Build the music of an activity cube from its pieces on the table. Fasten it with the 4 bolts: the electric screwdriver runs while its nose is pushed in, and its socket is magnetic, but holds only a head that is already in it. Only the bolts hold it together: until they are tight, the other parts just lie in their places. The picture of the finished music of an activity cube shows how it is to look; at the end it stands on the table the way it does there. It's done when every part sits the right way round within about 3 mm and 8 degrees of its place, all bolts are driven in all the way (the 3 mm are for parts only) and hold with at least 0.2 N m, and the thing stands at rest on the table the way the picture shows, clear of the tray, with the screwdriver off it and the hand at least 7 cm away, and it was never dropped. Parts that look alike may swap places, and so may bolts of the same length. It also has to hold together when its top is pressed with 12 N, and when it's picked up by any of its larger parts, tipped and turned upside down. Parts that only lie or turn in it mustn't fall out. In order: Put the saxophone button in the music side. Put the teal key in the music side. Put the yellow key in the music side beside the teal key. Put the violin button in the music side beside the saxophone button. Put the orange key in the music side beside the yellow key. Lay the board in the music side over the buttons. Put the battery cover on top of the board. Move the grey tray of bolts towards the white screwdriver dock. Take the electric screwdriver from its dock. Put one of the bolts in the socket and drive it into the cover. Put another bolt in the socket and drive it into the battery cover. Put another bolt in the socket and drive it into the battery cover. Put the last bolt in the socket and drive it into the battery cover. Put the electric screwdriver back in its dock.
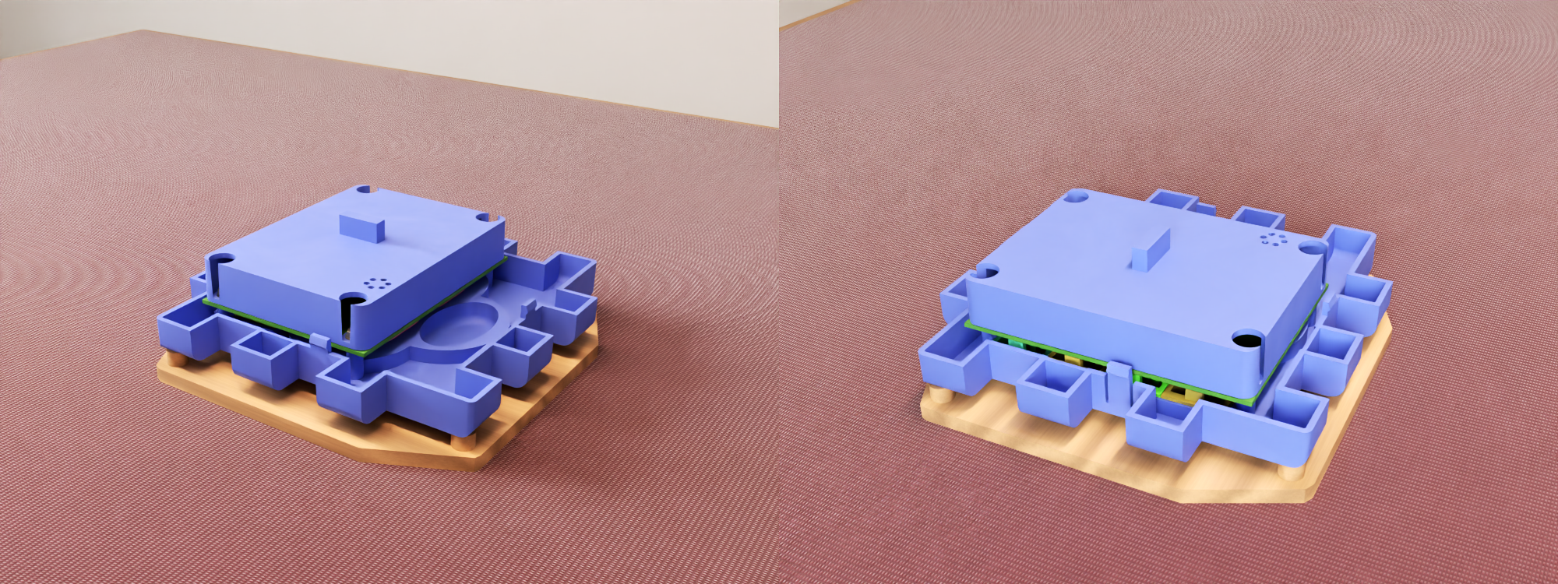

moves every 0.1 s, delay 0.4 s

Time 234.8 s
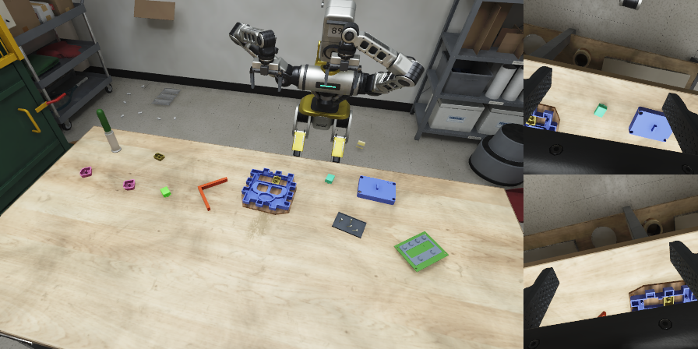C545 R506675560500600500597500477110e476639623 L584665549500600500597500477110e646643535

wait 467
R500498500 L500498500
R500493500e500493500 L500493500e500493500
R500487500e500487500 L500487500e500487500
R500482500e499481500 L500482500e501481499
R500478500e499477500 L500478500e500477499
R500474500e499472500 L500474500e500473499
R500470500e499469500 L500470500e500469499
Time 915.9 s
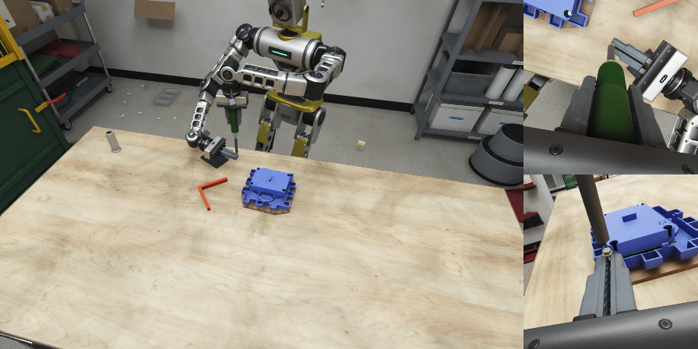C545 R475720498591513460460499408003e439688586 L474677498500600501401500513030e545633491

L500502500500501500500
L500501500500506500500
L500501500500513500500
L500501500500527500500
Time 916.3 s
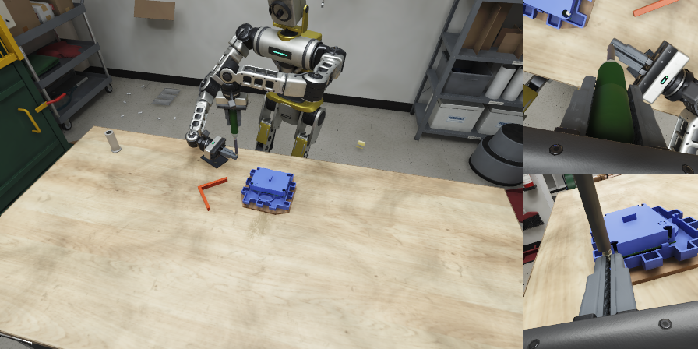C545 R475720498591513460460499408003e439688586 L474678498500600501401500513030e545633491

L500501501500540500500
L500500501500547500500
R500498500500500499500 L500499500500550500500
R500500500 L501499500500551500500
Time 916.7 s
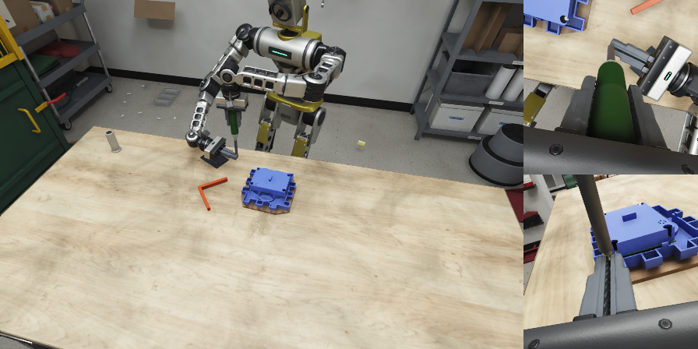C545 R475720498591514460460499409003e439688586 L474679498500600501404500528030e545634491

L501499500500550500500
L500500500501547500500
L499500500501540500500
L499500501500524500500
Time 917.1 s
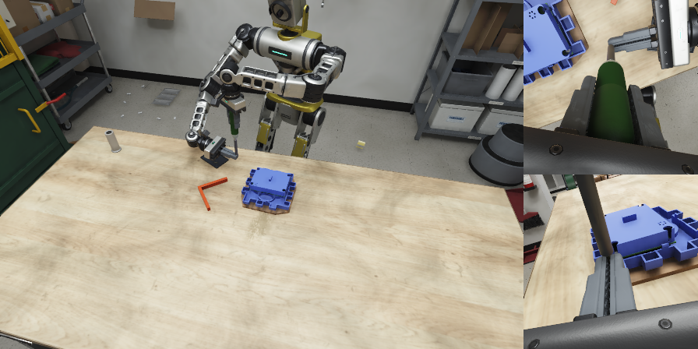C545 R475720498591513460460500408002e439688586 L474679498501600500454501589030e545635491

L500500501
hold
hold
hold
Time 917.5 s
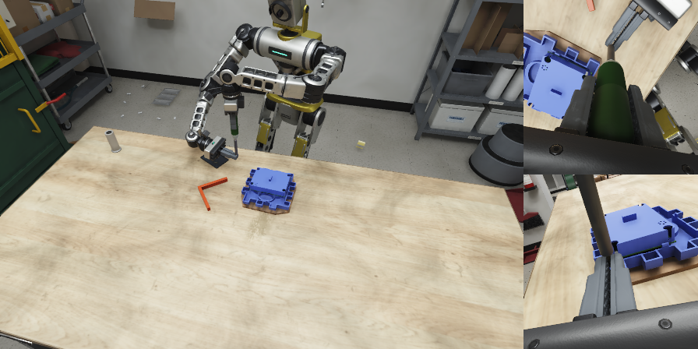C545 R475720498591513460460500408003e439688586 L474679498501600499508501600030e544635491

hold
hold
hold
hold
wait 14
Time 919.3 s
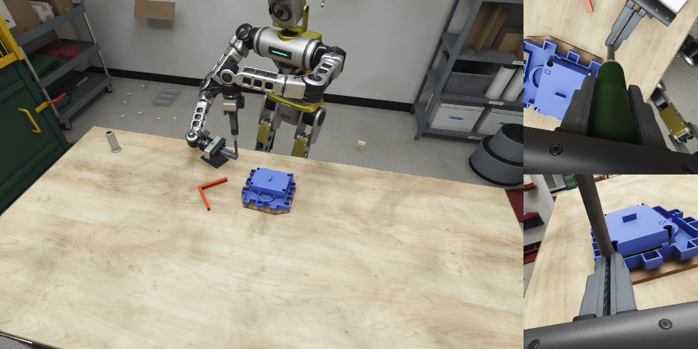C545 R475720498591513460460500408003e439688586 L474679498501600499509501600030e544635491

R500499500500500500514
R501499500500500500512
R501499499
hold
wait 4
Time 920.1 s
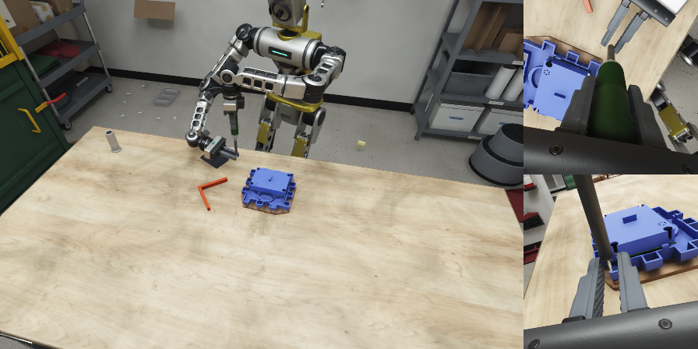C545 R475720497591513460460500408015e439688586 L474680498501600500509500600030e544635491

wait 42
R499500501 L500498500
R497500502 L500495500
R493499504500500501500 L501490500
R487499506502500503500 L504484497500499500500
R483500508504500506500 L508480493500497500500
R481503510508501513500 L516481487500495500500
R481505511512501519497 L524485481500493500500
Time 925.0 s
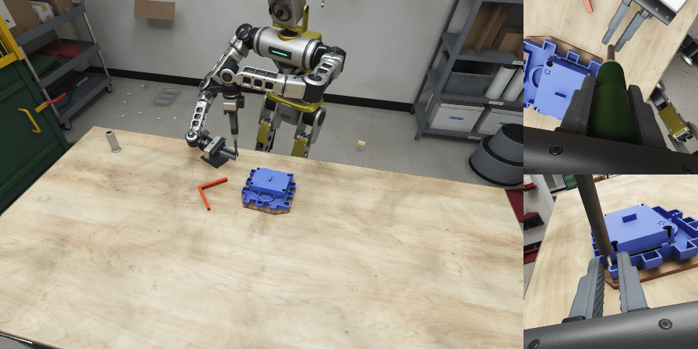C545 R474720498591513460460500408015e438688586 L474678498501600500509500600030e544635491

R481505511515501523507 L531492475500491500500
R481506511516502525500 L535498471500490500500
R480507511516503526500 L536502469500490500500
R480508511516503527500 L536504469500491500500
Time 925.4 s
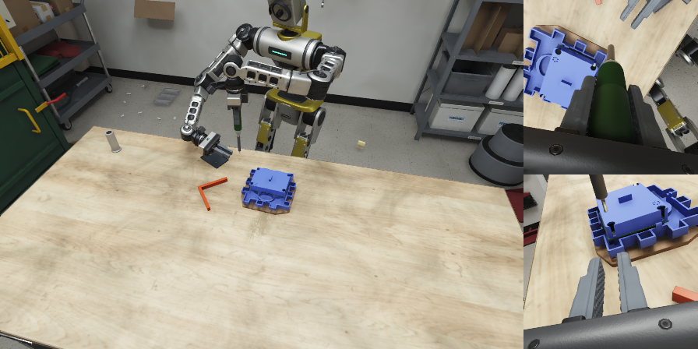C545 R466721502587530461459502409015e433685590 L479671494501600500503500600030e548632490

R480509511515504527500 L534506470500492499500
R481509511515504527500e494469489 L532508471500492499500
R481509511515504527500 L531509473500492500500
R483508510515504527500 L531511473500492500500
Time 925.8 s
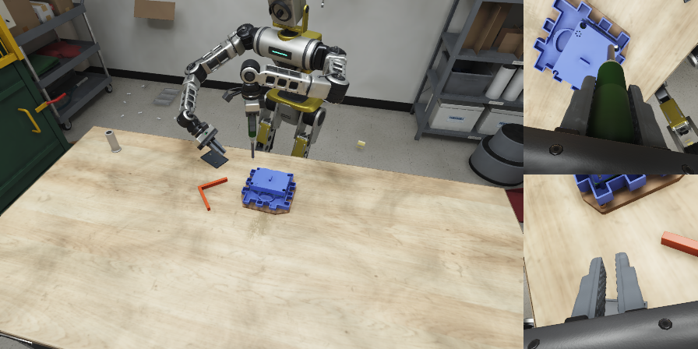C545 R458724507567568470454507412012e423673594 L494670481501600500489500599030e562632486

R487508509513504525500 L531514473500491500500
R489507506511504522500 L530516474500490500500
R492506504508503516500 L525517478500491500500
R495504502504502510500 L518517483500491500500
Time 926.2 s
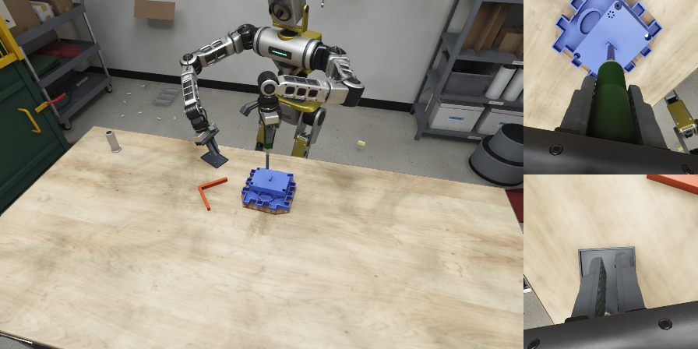C545 R449728512526596488445505417012e421657587 L510675467501600500475500597030e578636485

R498502502502501505500 L511514489500493499500
L506509495500496499500
L503504499
hold
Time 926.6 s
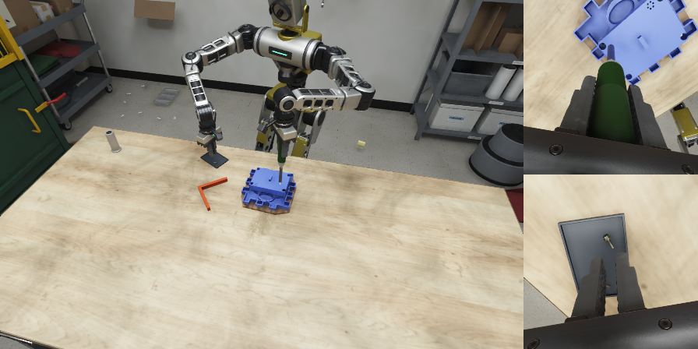C545 R445731514501600499440500420012e424654580 L521683458501600500461500592030e586639485

hold
L499499500
hold
hold
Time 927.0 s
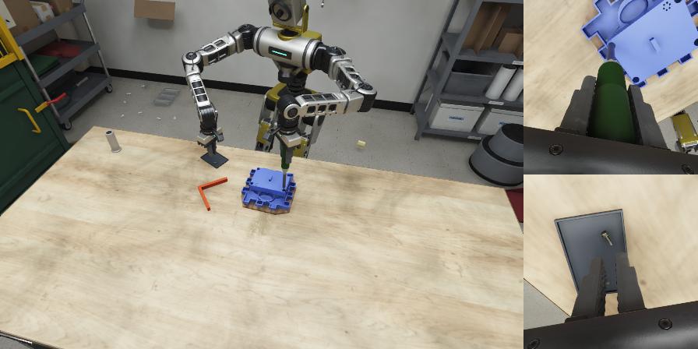C545 R445731514500600500440500420012e425653579 L523686456502600501458500591030e588640485

R500500500
hold
hold
hold
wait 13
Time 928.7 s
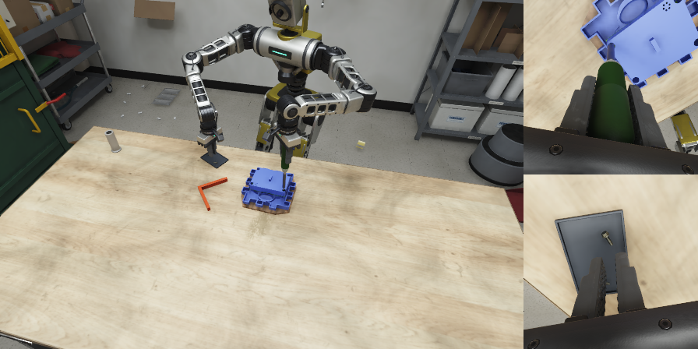C545 R445731514500600500440500420012e425654579 L523686456502600501458500591030e587640485

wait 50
R500503500 L500500500
R500509500 L500504500
R501516500 L500507500
R501521499 L501507501
R502521500 L501506502
R501516501 L501505501
R500510501
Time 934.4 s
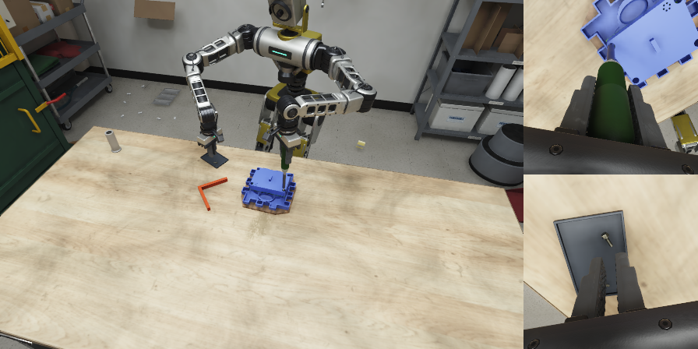C545 R445733514500600500440500420012e425655579 L523687456502600501458500591030e587641485

R499506500 L500500500
R500504500
R500503500
hold
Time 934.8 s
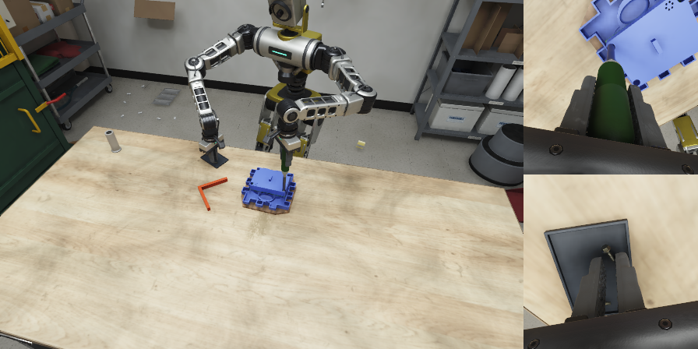C545 R446742514500600500440500420012e427659578 L523690457502600501458500591030e588642485

L500499501
R500500500500500500488
hold
hold
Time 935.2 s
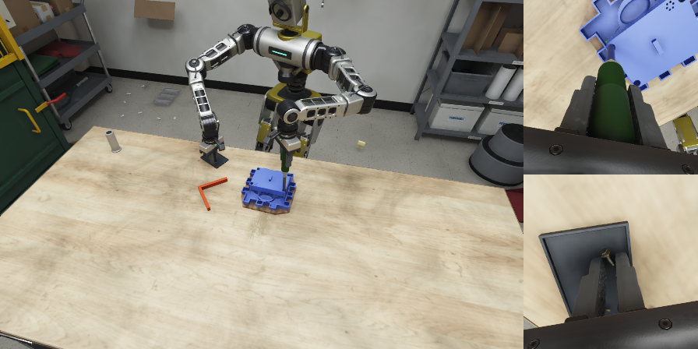C545 R445743514500600500440500420012e427660578 L523690457502600501458500591030e588642485

hold
hold
hold
hold
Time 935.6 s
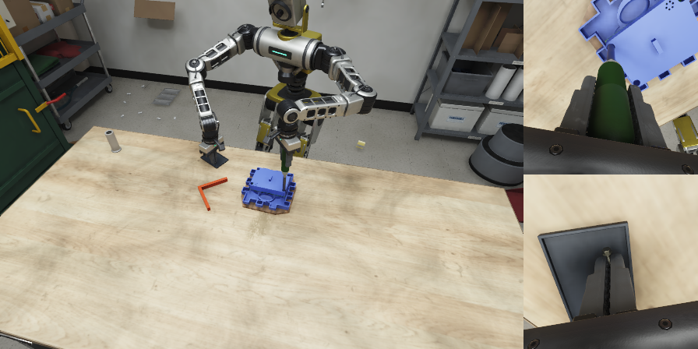C545 R445743514500600500440500420003e427660578 L523690457502600501458500591030e588642485

hold
hold
hold
hold
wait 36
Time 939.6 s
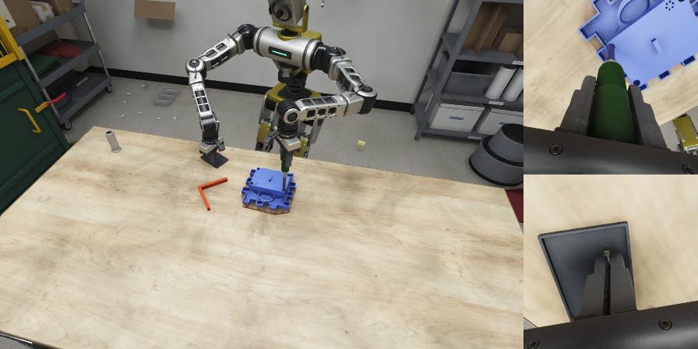C545 R445743514500600500440500420003e427660578 L523690457502600501458500591030e588642485

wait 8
L500500500
L500502500
L500505500
L500506500
L500505500
L500505500
L500506500
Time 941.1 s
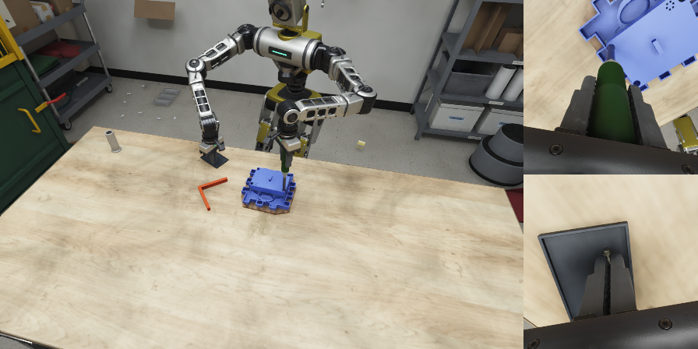C545 R445743514500600500440500420003e427660578 L523692457502600501458500591030e588643485

L500506500
L500505500
L500507500
hold
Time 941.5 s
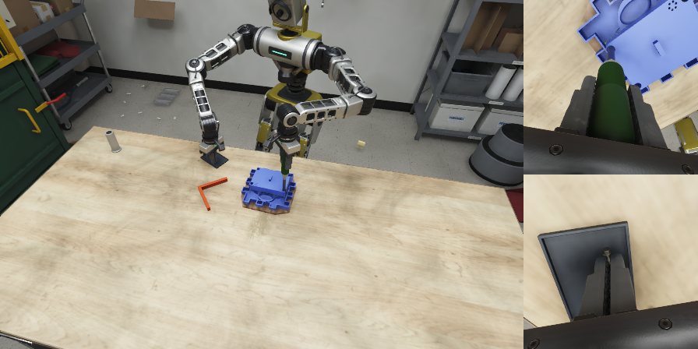C545 R445743514500600500440500420003e427660578 L523694457502600501458500591030e588643485

L500505500
L500506500
hold
L500506500
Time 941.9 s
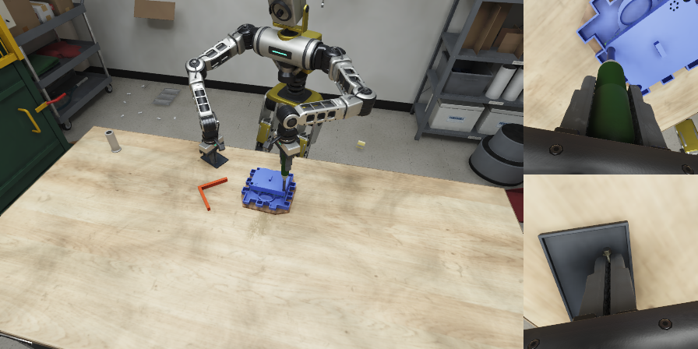C545 R445743514500600500440500420003e427660578 L523696457502600501458500591030e588644486

L500506500500500501500
hold
L500507500
hold
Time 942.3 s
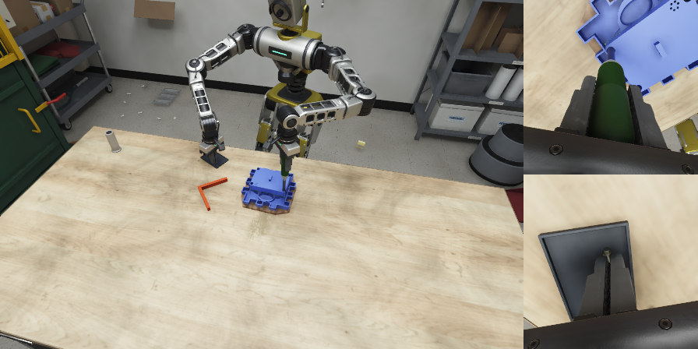C545 R445743514500600500440500420003e427660578 L523696457502600500458500591030e588644486

hold
hold
hold
hold
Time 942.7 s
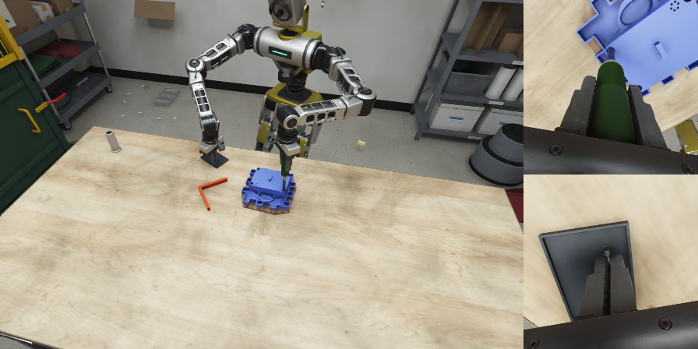C545 R445743514500600500440500420003e428660578 L523696457502600500458500591030e588644486

L500507499
hold
hold
hold
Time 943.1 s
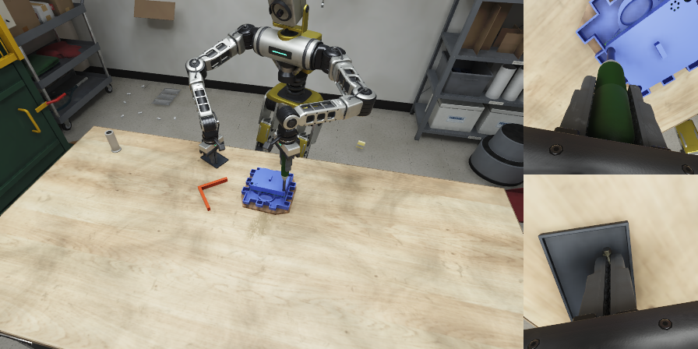C545 R445743514500600500440500420003e427660578 L523696457502600500458500591030e588645486

hold
L500507500
hold
hold
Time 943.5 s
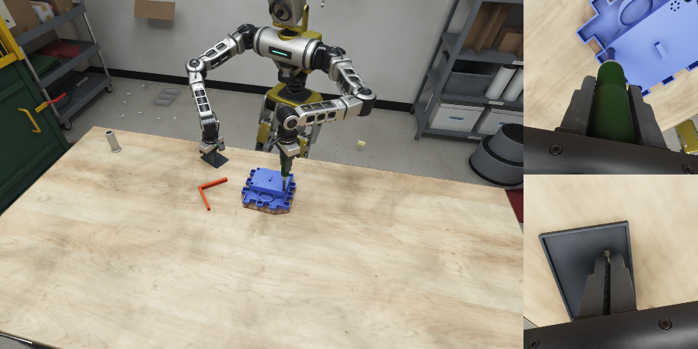C545 R445743514500600500440500420003e427660578 L523696457501600501458500591030e588645486

hold
hold
L500507500
hold
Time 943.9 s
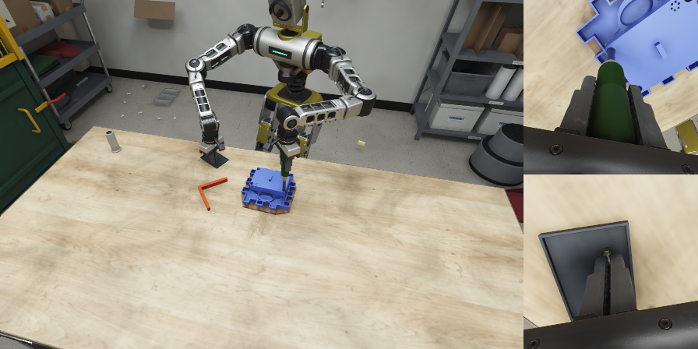C545 R445743514500600500440500420003e427660578 L523697457501600501458500591030e588645486

hold
hold
L500507500
hold
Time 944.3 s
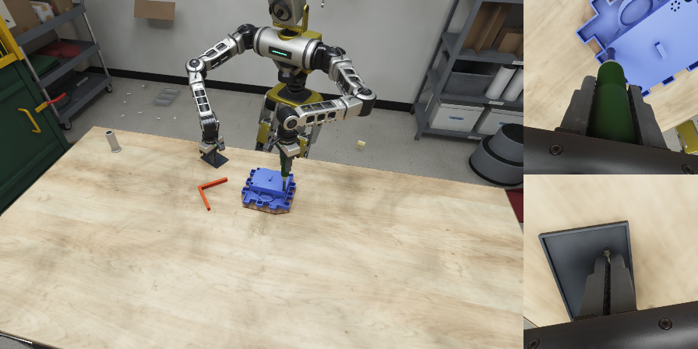C545 R445743514500600500440500420003e427660578 L523697457501600500458500591030e588645486

hold
hold
hold
L500507500
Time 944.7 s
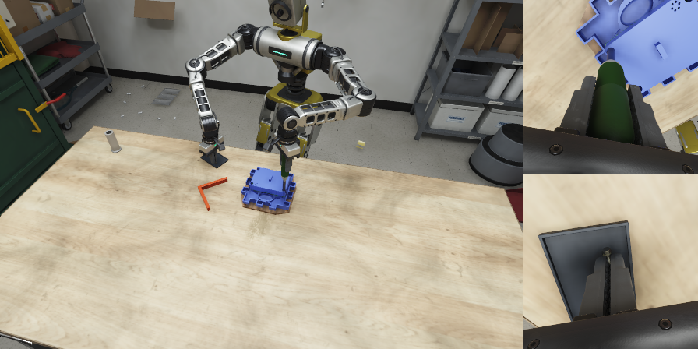C545 R445743514500600500440500420003e427660578 L523697457501600500458500591030e588645486

hold
hold
hold
hold
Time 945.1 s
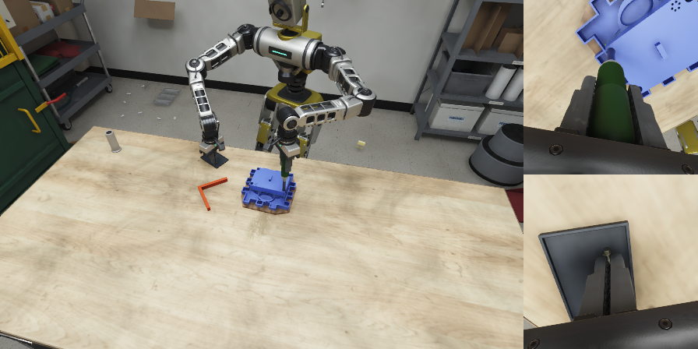C545 R445743514500600500440500420003e427660578 L523697457501600500458500591030e588645486

L500507500
hold
hold
L499507500
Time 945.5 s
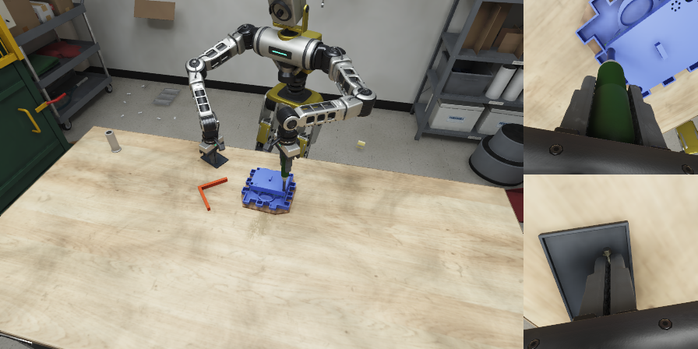C545 R445743514500600500440500420003e427660578 L523697457501600500458500591030e588645486

hold
hold
hold
hold
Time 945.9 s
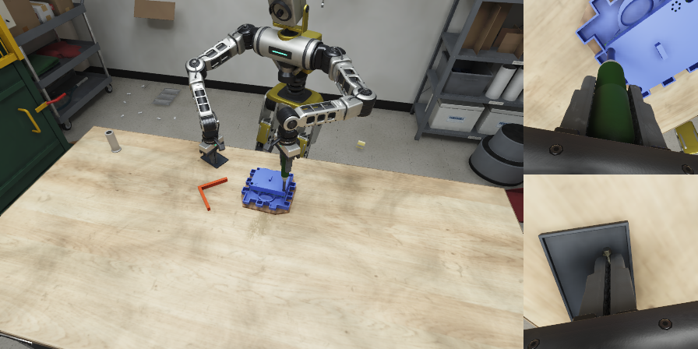C545 R445743514500600500440500420003e427660578 L523697457501600500458500591030e588645486

hold
hold
hold
L500506500
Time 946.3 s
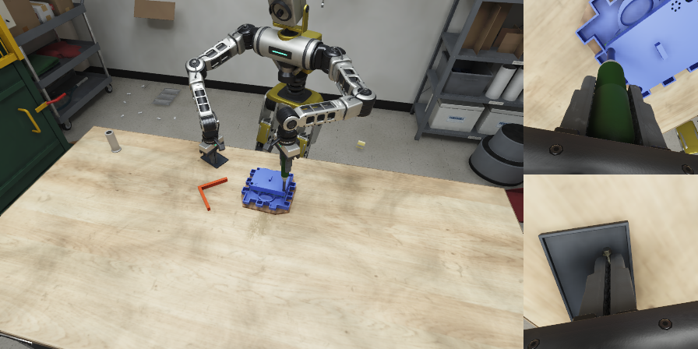C545 R445743514500600500440500420003e427660578 L523697457502600500458500591030e588645486

hold
hold
hold
hold
L500506500500499500500
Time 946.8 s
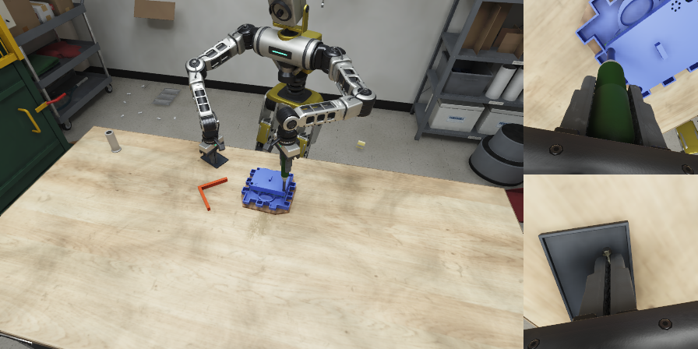C545 R445743514500600500440500420003e427660578 L523697457502600500458500591030e588645486

L500504500500497500500
L500501499500495500500
L500493499
L500486500
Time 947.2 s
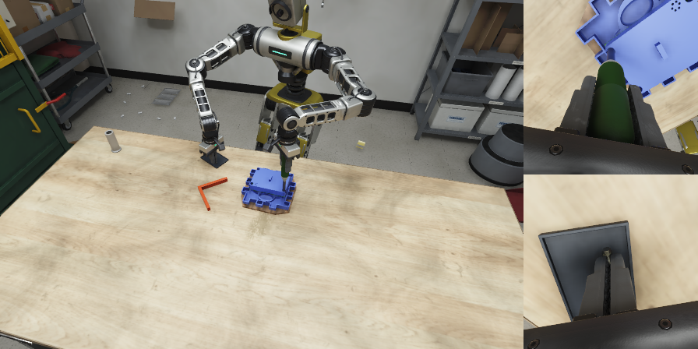C545 R445743514500600500440500420003e427660578 L523697457501600500458500591030e588645486

L501487500
hold
L500499500
hold
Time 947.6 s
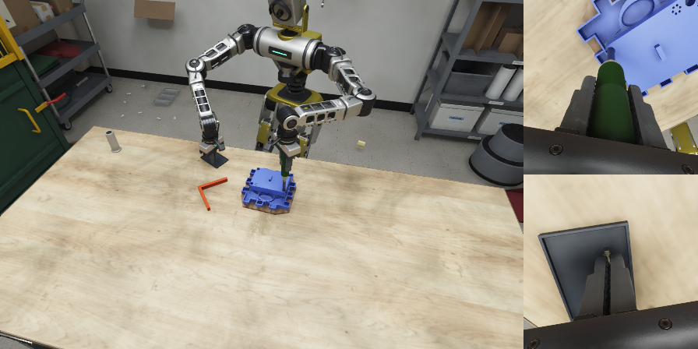C545 R445743514500600500440500420003e427660578 L523696457502600501454500589030e588645486

hold
hold
hold
hold
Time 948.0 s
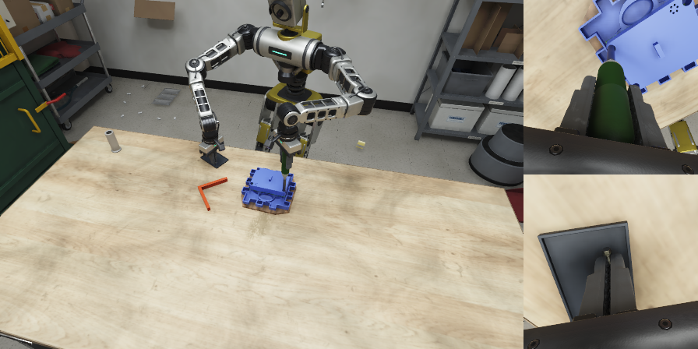C545 R445743514500600500440500420003e427660578 L523693457501600501454500589030e588643486

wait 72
L500498500
R500498500 L500496500
R501495499 L499492500
R502489497498500498500 L497485501500499500500
R504485496496500495500 L495477503500498500500
R508484494491501489500 L489474509500495500500
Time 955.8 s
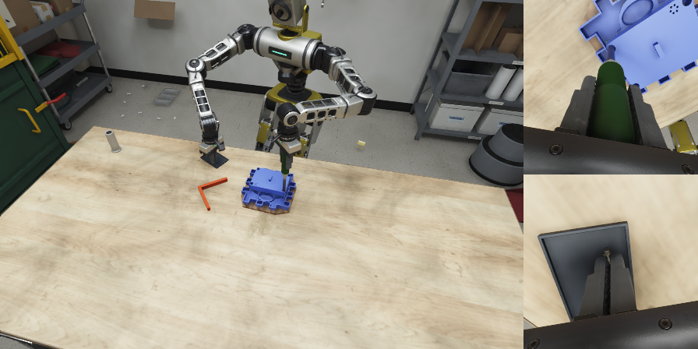C545 R445743514500600500440500420003e427660578 L523693457502600501454500589030e588643486

R512485492487501484500 L482474514500491500500
R516487489483501480500 L475478519499489500500
R519487485481501477500 L470482523500487500500
R521488483480501476500 L466486526500486500500
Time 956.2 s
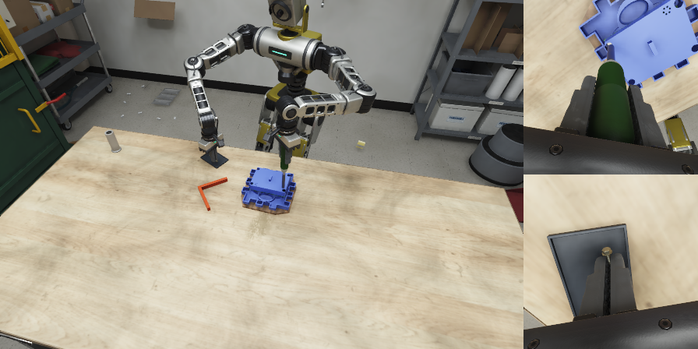C545 R447737512508599493440499420003e424659581 L521684458501600501450500587030e586640485

R522489483480501476500 L465486526500487500500
R523490484481501475500 L466487526500488501500
R524489483481501475500 L468490525500488501500
R523490483480501476500 L468492525500488500500
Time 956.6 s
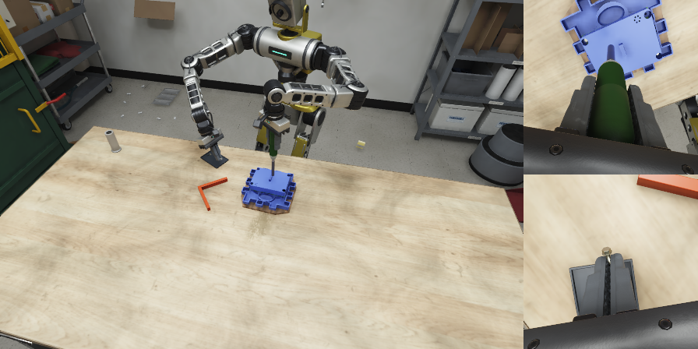C545 R456732506539586467438498421003e420665592 L508676468502600500435501576030e576637484

R522491484480501476500 L466493525500488500500
R519492485482501477500 L464496526500486500500
R517493487484501480500 L464501525500485500500
R512495490488500485500 L468505523500485501500
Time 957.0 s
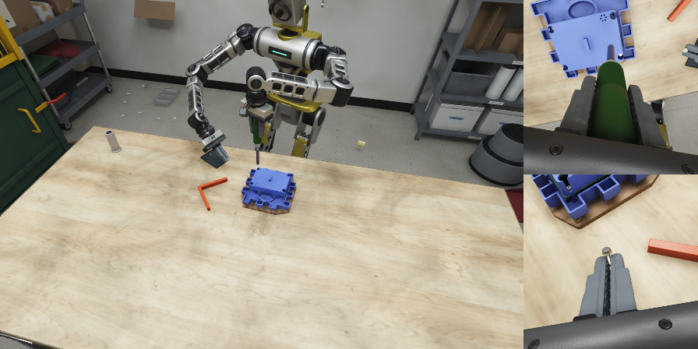C545 R465727499563558448437499422003e423676597 L495672478501600500423500564030e566635485

R507497493492500490500 L474508520500485501500
L483508514500488500500
R501500499499500499500 L492506507500493500500
R501500500499500500500 L497503503500497501500
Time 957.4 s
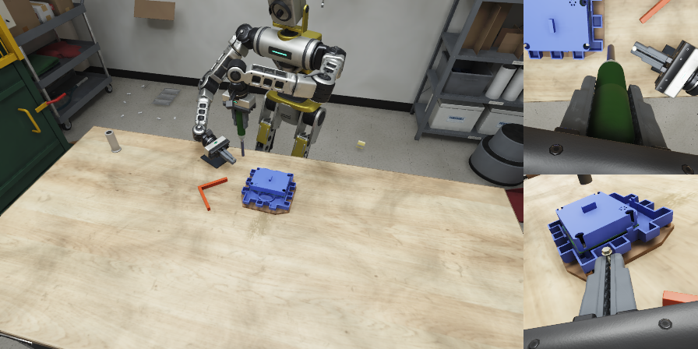C545 R472724493575521437436500424003e435692598 L480672489501600501411501546030e551633489

R501500500
hold
hold
hold
